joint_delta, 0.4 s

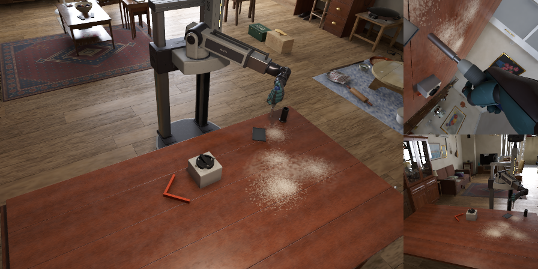R joints -33 80 96 -80 -85 6, 629 120 1020, 0 -99 -11, 99 2 -16, 0, tips 34 65 102, 19 35 79, 5 29 74, -8 26 69, -19 28 65. Torso joints 678. Base. Camera 1615 -844 1919, -65 38 -66, 47 88 3

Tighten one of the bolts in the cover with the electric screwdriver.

R594503496493531494500t498504497i500498497m500500500r500500499l502501486 B500500500
